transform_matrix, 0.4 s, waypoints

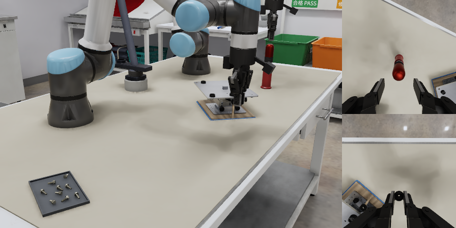R 565 -202 114, 0 -2 -100, 0 -100 2, 18. L 465 335 232, -1 0 -100, 40 -91 -1, 60. Camera 962 -1166 433, -52 78 -34, 83 56 0
right matrix: 1.000 -0.001 -0.002 0.565 -0.001 -1.000 -0.017 -0.202 -0.002 0.017 -1.000 0.114; gripper: 0.018
left matrix: 0.915 0.404 -0.008 0.465 0.404 -0.915 0.004 0.335 -0.006 -0.007 -1.000 0.232; gripper: 0.060

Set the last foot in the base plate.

right matrix: 1.000 0.000 -0.007 0.550 0.000 -1.000 -0.008 -0.088 -0.007 0.008 -1.000 0.124; gripper: 0.010
left matrix: 0.915 0.404 -0.008 0.464 0.404 -0.915 0.003 0.335 -0.006 -0.006 -1.000 0.232
